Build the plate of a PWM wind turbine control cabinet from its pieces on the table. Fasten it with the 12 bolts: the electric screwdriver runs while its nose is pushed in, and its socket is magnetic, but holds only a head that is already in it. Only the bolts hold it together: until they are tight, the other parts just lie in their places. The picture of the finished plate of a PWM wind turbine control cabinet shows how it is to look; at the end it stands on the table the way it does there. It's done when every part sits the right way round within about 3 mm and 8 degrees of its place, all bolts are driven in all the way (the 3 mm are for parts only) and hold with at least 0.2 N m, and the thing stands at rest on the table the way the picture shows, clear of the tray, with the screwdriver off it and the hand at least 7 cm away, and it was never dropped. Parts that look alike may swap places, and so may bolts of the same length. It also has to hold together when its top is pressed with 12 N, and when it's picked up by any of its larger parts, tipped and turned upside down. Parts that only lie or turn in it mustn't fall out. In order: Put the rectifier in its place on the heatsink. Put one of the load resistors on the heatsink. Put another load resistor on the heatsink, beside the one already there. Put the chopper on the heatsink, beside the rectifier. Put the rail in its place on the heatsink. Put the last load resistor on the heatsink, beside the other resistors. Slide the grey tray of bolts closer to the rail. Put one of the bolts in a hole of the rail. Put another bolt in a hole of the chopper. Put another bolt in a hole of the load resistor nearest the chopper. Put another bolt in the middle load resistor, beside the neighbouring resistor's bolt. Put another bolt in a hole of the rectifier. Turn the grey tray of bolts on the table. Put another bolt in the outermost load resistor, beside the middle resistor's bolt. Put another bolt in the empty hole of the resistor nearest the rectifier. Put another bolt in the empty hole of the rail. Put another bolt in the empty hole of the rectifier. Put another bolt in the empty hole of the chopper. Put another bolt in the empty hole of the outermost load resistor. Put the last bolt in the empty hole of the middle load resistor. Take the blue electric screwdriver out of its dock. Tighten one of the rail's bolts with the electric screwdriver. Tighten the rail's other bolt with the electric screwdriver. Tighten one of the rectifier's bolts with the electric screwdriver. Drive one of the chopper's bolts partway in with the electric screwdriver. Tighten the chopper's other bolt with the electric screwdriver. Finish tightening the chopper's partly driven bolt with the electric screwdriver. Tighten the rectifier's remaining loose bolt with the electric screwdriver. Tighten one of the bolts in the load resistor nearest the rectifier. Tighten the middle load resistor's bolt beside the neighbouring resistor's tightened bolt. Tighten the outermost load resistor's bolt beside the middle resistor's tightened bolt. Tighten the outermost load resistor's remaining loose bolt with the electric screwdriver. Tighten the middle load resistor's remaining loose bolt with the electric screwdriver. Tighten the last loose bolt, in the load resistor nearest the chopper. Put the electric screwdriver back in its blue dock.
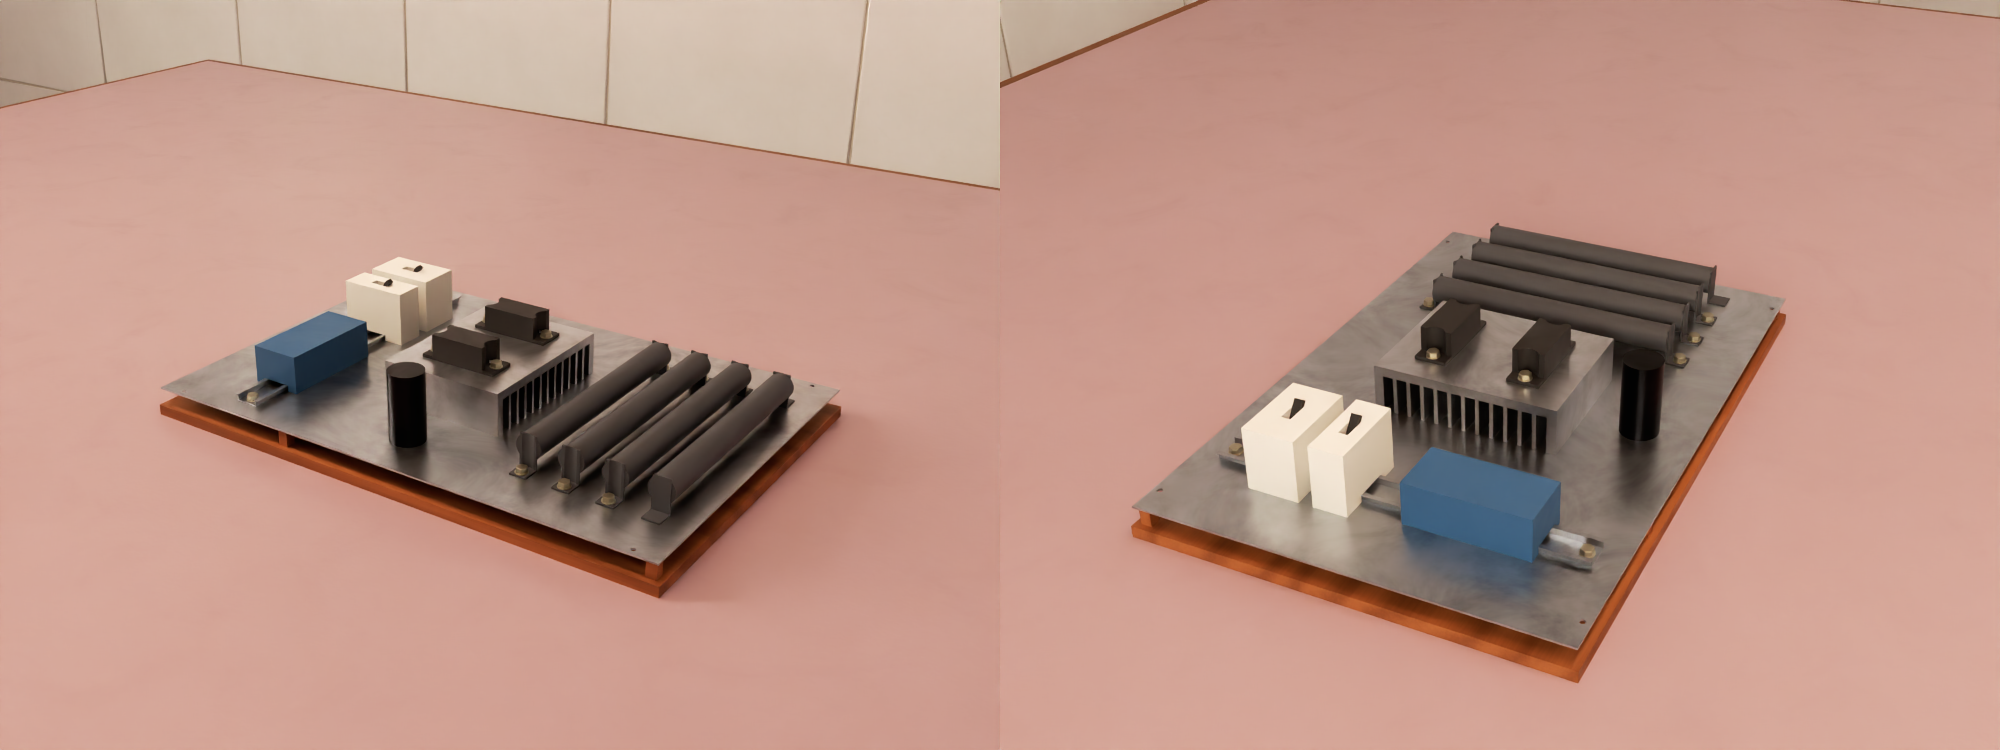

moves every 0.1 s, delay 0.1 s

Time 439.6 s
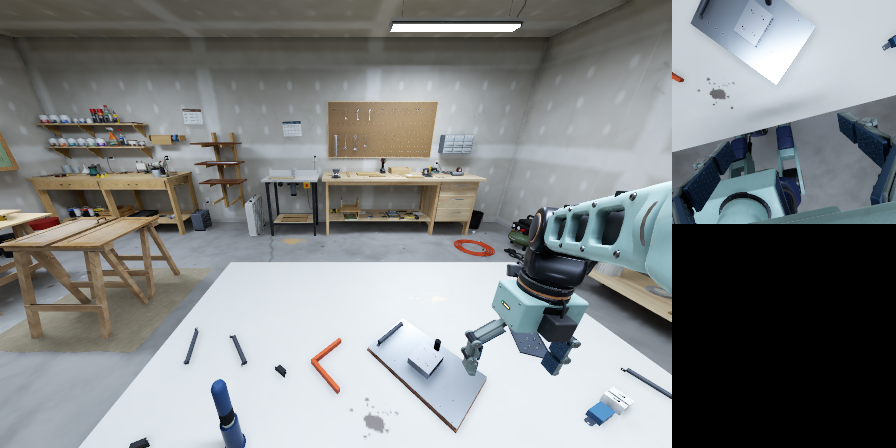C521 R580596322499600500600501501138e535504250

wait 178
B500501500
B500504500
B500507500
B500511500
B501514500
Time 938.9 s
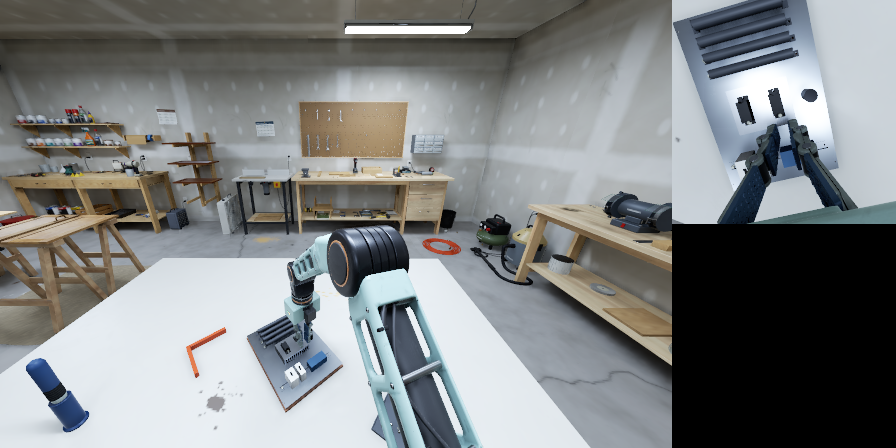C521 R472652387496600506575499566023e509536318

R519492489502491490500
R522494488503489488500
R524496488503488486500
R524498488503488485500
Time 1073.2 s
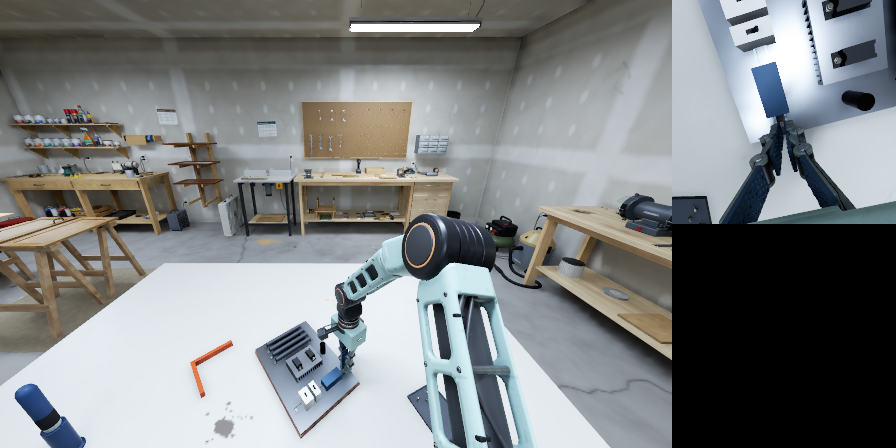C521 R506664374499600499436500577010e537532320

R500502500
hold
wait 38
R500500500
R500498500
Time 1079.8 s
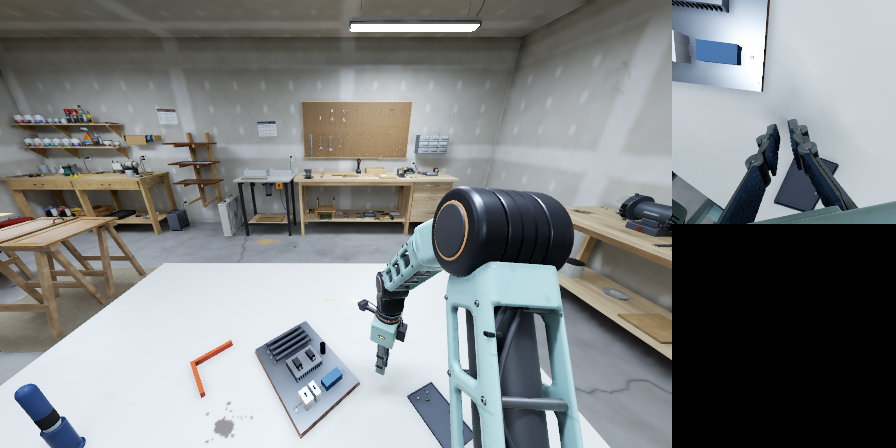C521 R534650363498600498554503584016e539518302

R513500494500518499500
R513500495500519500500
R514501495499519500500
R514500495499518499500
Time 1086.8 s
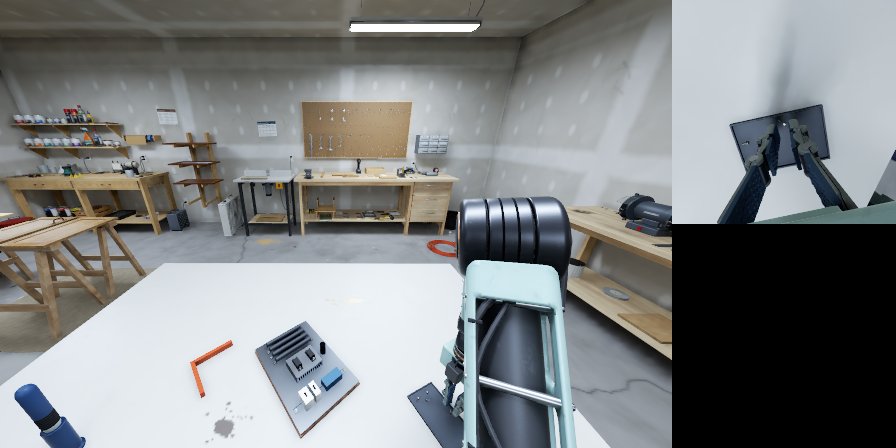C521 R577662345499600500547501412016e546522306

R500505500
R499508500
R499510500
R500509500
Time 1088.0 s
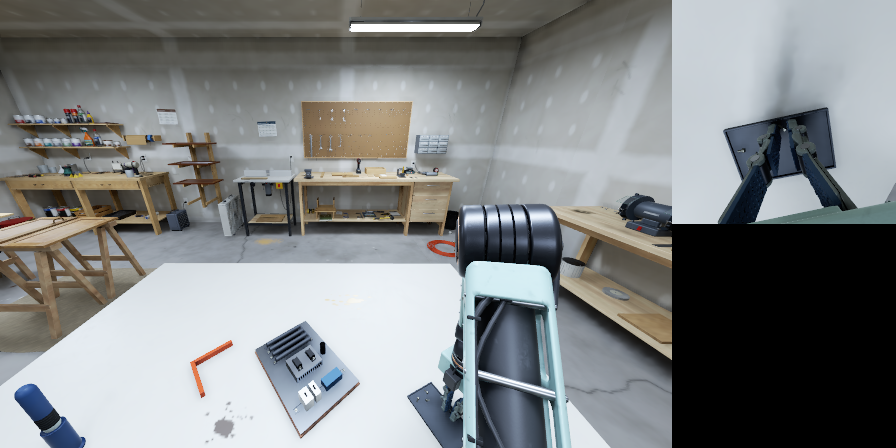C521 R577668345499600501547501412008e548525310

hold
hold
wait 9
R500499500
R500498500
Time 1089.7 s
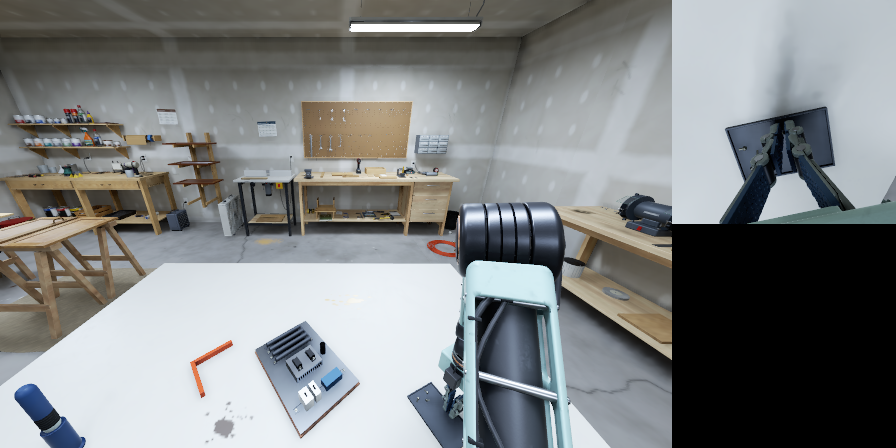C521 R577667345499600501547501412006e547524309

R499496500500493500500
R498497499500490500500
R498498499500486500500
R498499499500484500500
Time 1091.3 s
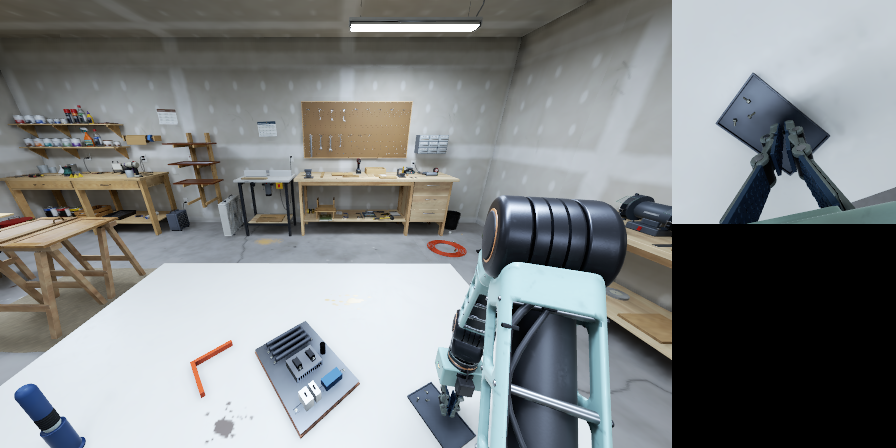C521 R574664344499600500599501486006e553521303

R498500498500481500500
R498500499500481500500
R497500499500482501500
R497500499500482501500
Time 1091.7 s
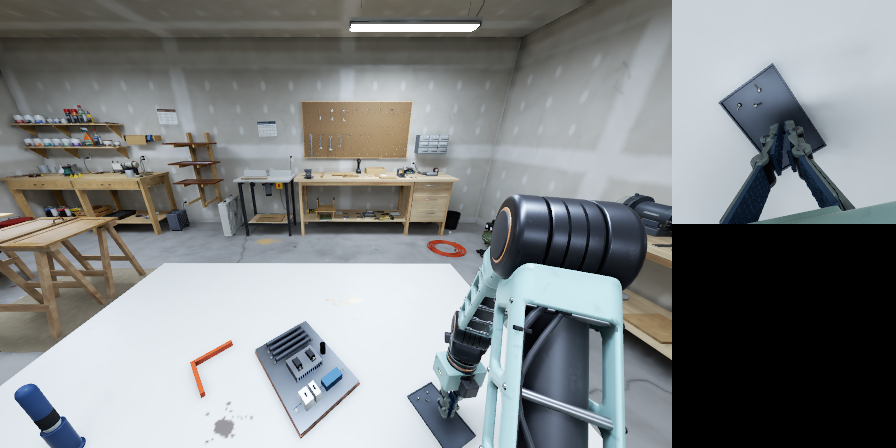C521 R573664343499600499599501515006e554520301

R498500499500482500500
R498500499500482500500
R497500499500482500500
R498501499500484500500
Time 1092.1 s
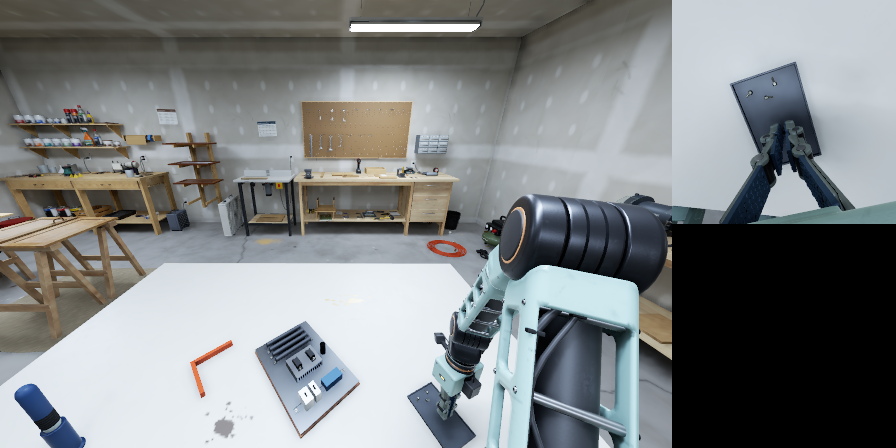C521 R572664343498600499591502542006e557520300

R499502499500487500500
R499504500500491500500
R499505500500495500500
R499506500500497500500
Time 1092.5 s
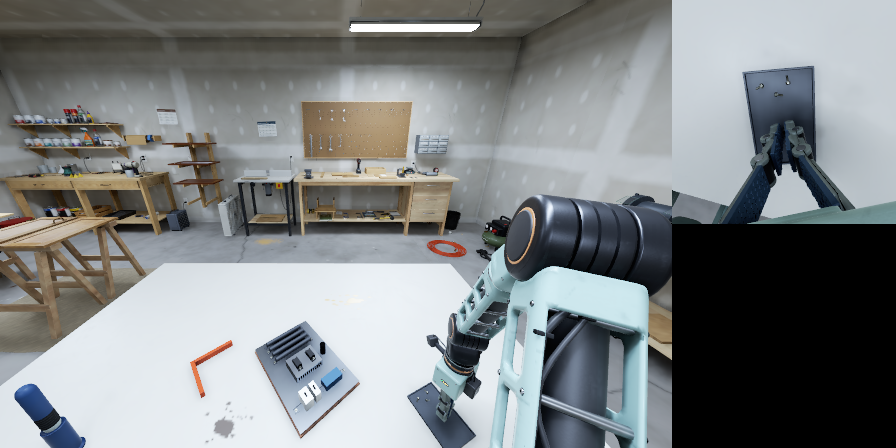C521 R571665343499600498580502559006e558521300

R500505500
R500504500
R500503500
R500502500
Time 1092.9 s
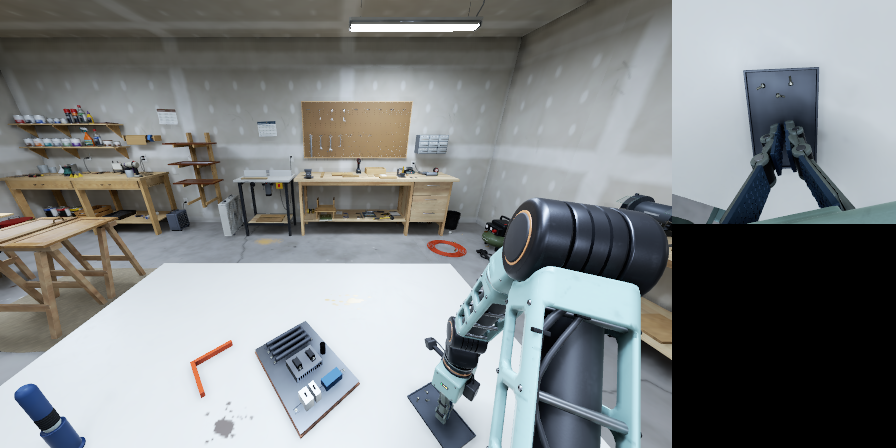C521 R571668343499600498579502562006e559522302

hold
hold
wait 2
R500500500500500500515
R500500500500500500506
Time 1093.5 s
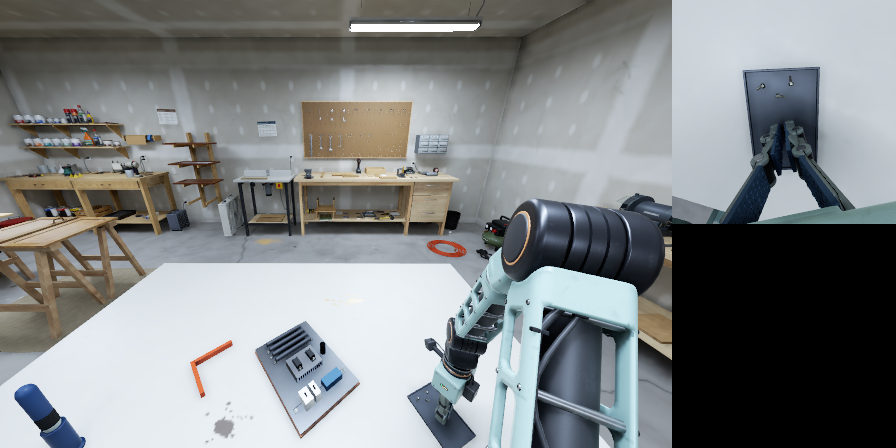C521 R571668342499600498579502562006e559522302

hold
hold
hold
hold
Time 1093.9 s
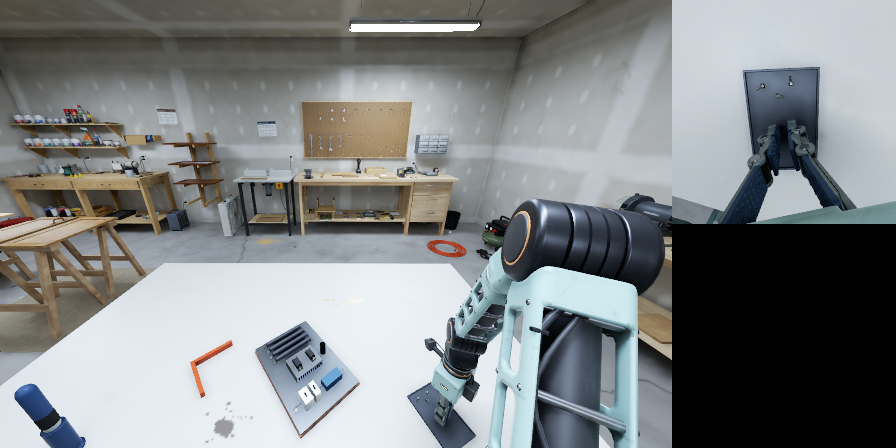C521 R571668342499600498579502562012e559522302

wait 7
R500499500
R500497500
R500495500
R498492503
R496489506500500500540
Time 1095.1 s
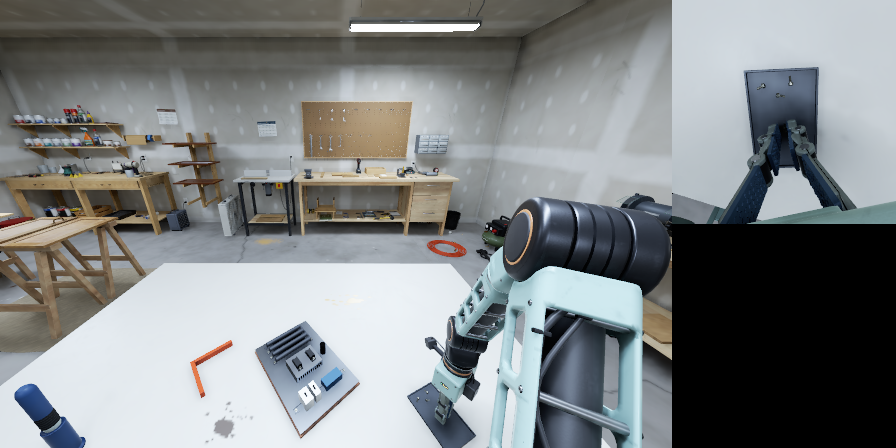C521 R571666343499600498579502562012e559521301

R494487509500500500540
R492486511500500500540
R492488511500500500540
R493492509500500500540
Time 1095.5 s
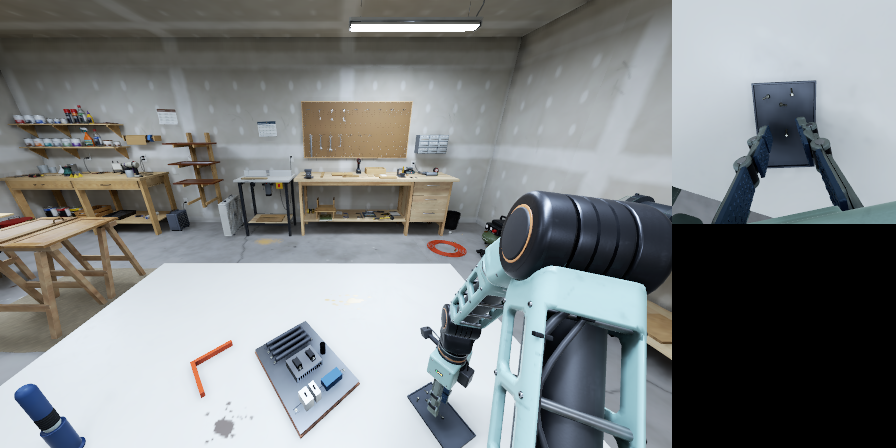C521 R568661347499600499579502562045e556519299

R496496506501500500540
R498498502500500500540
R500499499500500500540
R500500500500500500540
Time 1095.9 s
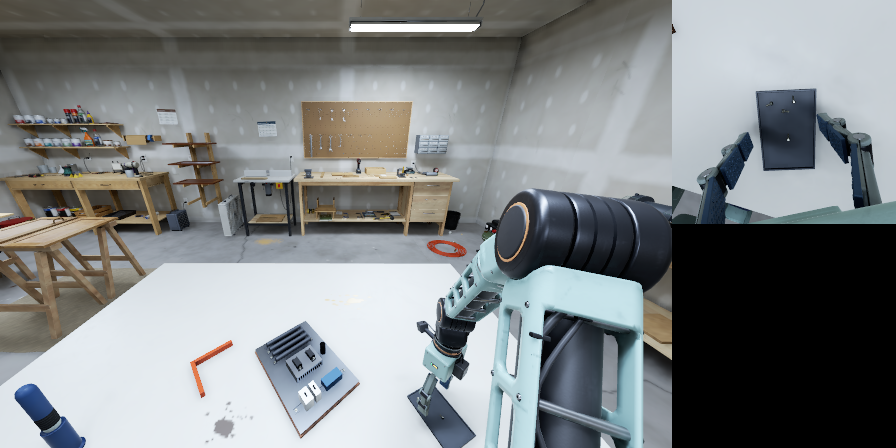C521 R567659349499600499579501562102e554519299

R500501500500500500529
hold
hold
hold
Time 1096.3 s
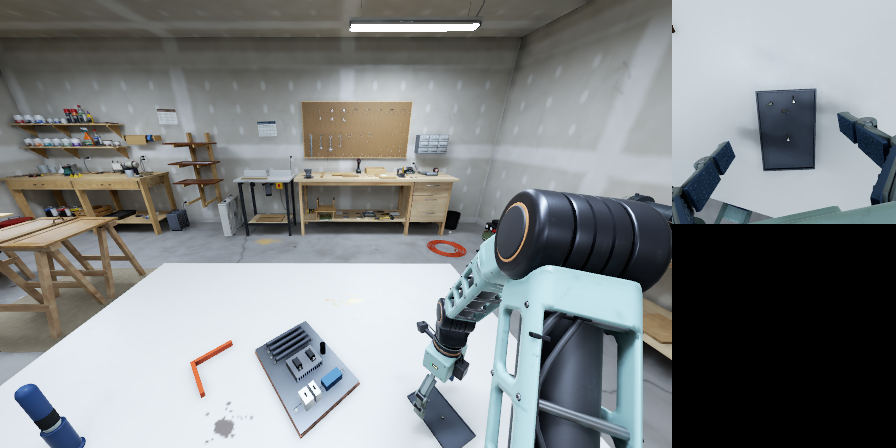C521 R567659349499600499579501562138e554519299

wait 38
R500499500
R500498500
R500498500
R501497500
R501495500501502500500
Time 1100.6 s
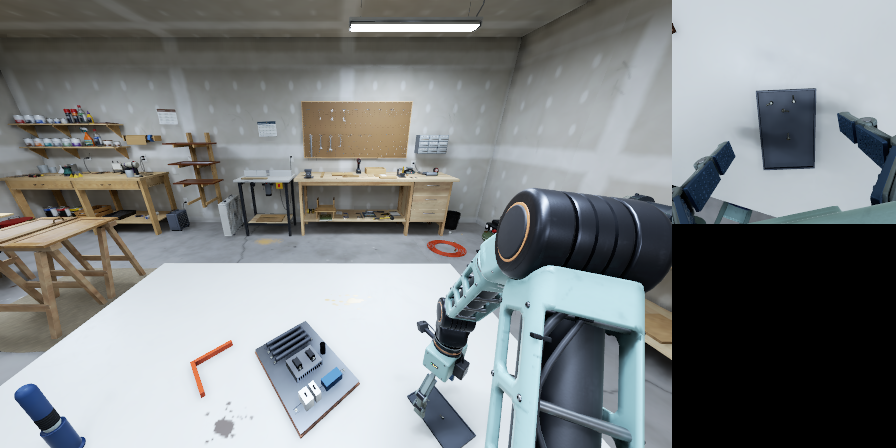C521 R567658349499600499579501562138e554518298

R501494501502505501500
R501494500503509502460
R503496500504512502460
R503496501505515503460
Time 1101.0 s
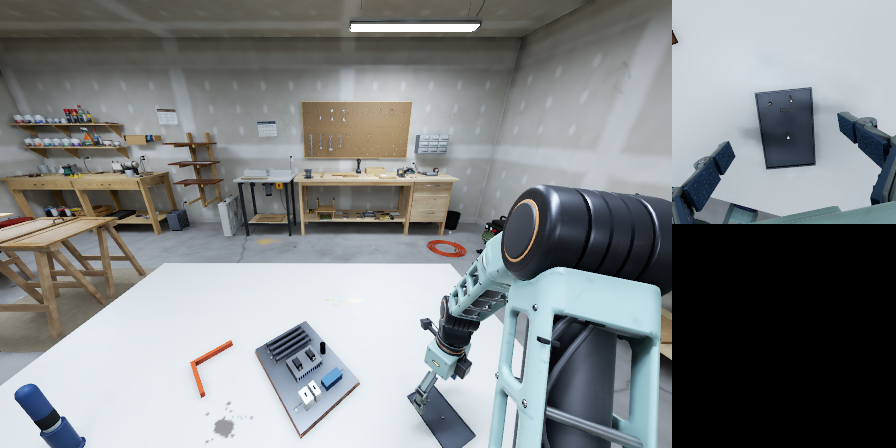C521 R567656349497600503585501553130e554516295

R503497502505516504460
R503498501505516504460
R503497501505517504460
R503496500505517505460
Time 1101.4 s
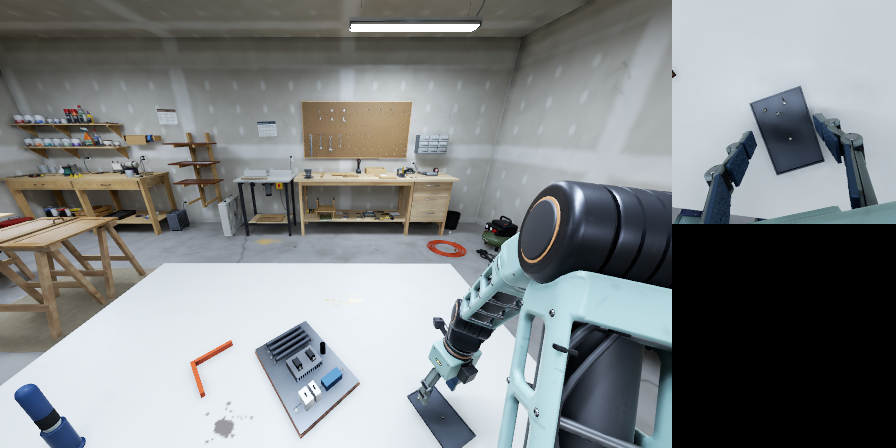C521 R568655349494599510594502534078e555515292

R504496501505517506465
R504497501504517506500
R503496501504516506500
R503495501504516506500
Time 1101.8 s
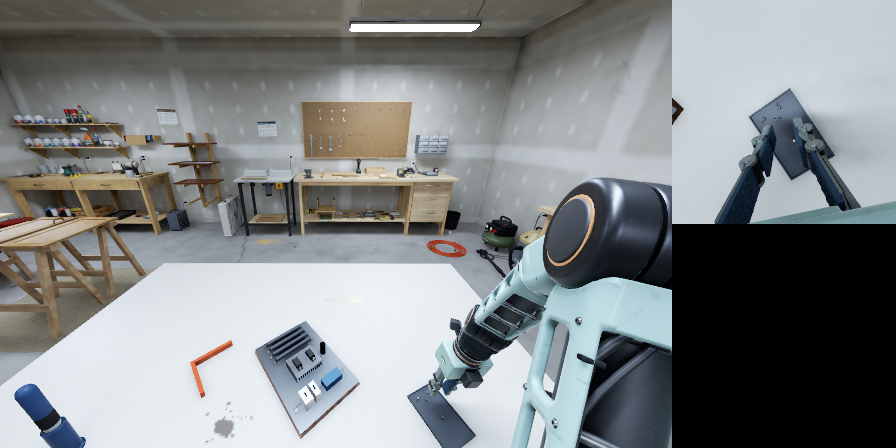C521 R570653349490598519599509508029e558514288

R504494501504517507500
R503495501504517507500
R503495502504516508500
R504494503504516508500
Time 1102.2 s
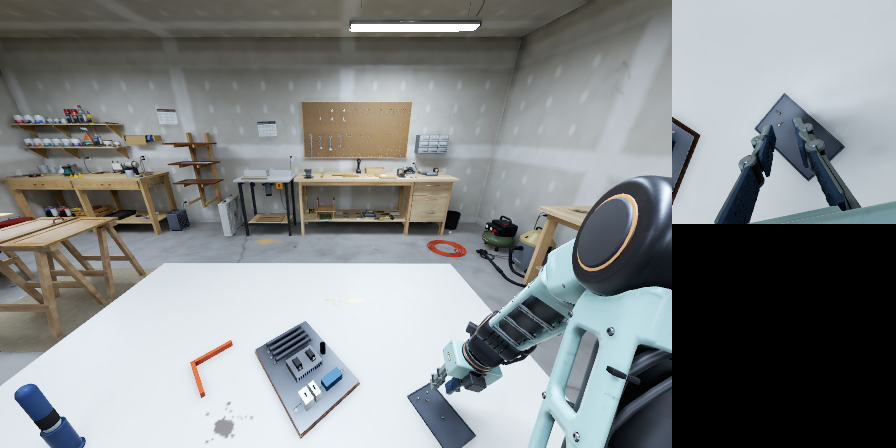C521 R571651350486595528597519483028e560513283

R505494503503516508500
R505494503503516509500
R506494504504515509500
R506494504504515510500
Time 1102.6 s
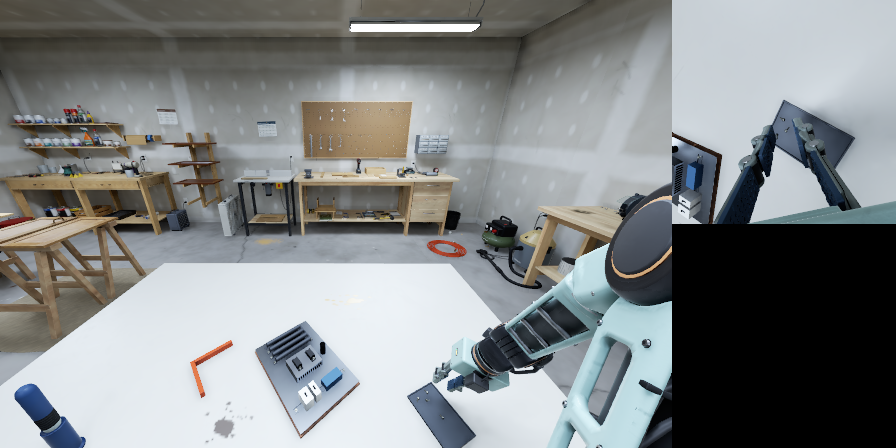C521 R574648351482591538585534459028e565513279

R505494503503515510500
R506495503502516510500
R505495503502515510500
R505495503503514511500
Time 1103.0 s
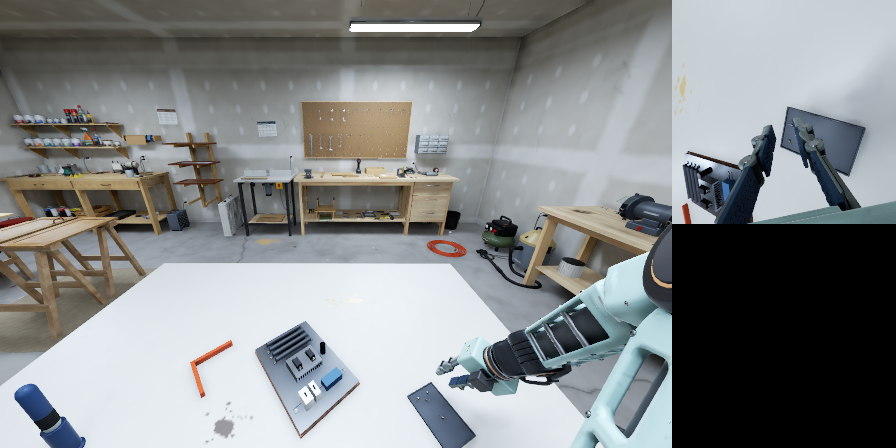C521 R576646352479587545569546444029e567514276

R506495503503515511500e506502496
R506496502502514511500
R505496502502514512500
R505496502502514512500
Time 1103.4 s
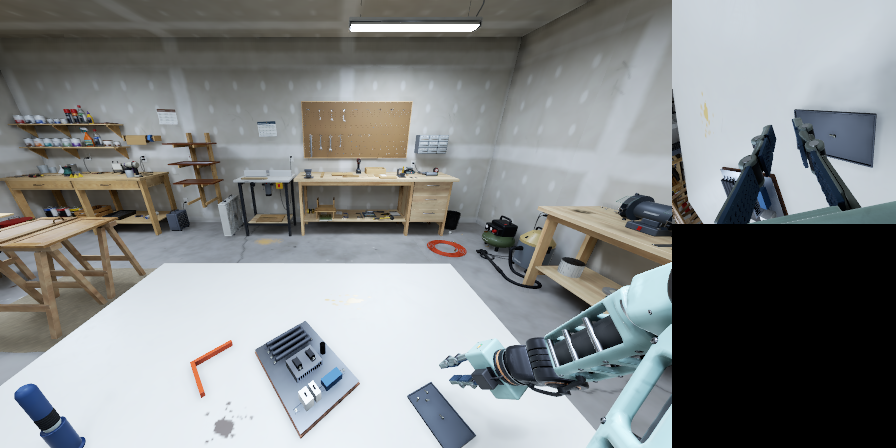C521 R578644353476581553546558433028e570514275

R504497501502513512500
R504497500502513513500
R505497500502513513500
R504497500501513513500
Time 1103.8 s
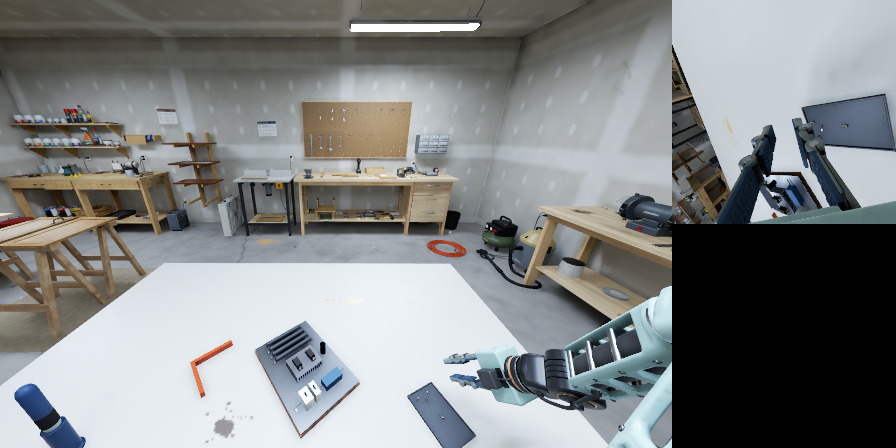C521 R580642354473575561519566427028e574516273

R503498501501512514500
R504499500501512514500
R504499500501512514500
R503500500501512514500
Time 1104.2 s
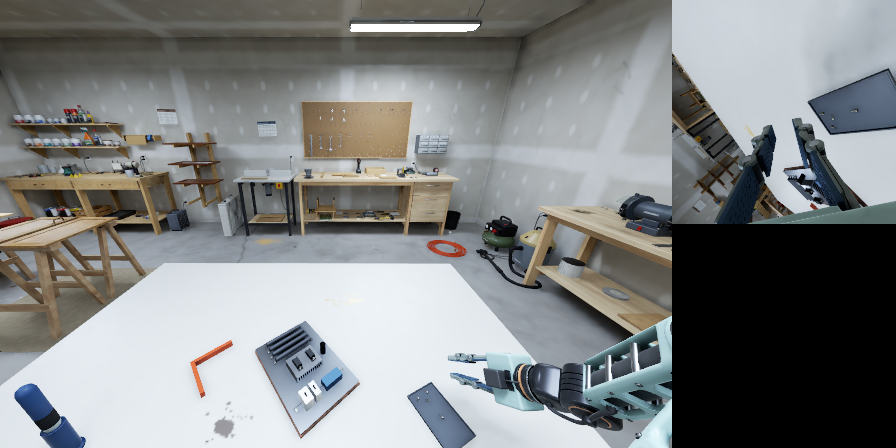C521 R581641354470568567491568427028e578518272

R503501500501511514500
R503502500501511515500
R503502500501511515500
R502503499500510515500
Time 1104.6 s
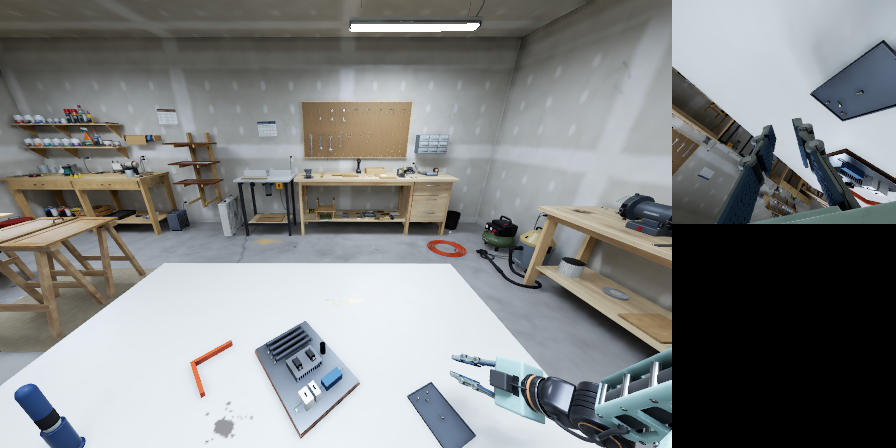C521 R583641354468560573463563432028e583521271

R502504499500509516500
R502505499501509515500
R502506499500509516500
R502507500500509516500
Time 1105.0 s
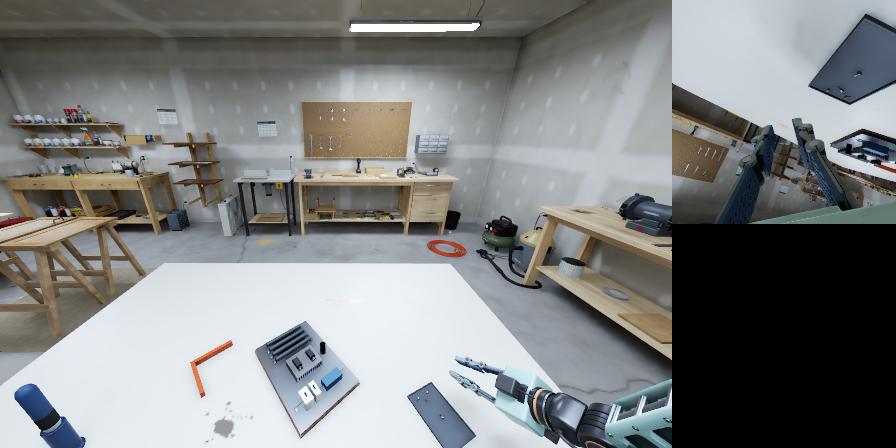C521 R584643354466552578440552439028e590526270

R502509500500509516500
R501511499500508516500
R501515499500507517500e525526495
R500519499500507517500
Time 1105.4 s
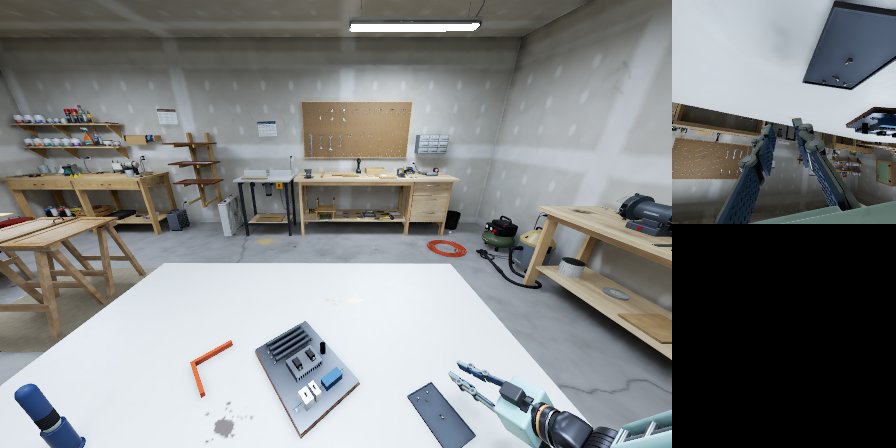C521 R584647354465544583421534448028e599534270

R500523499500507517500
R500524499500506516500
R501523499499505514500
R500519499499504511500
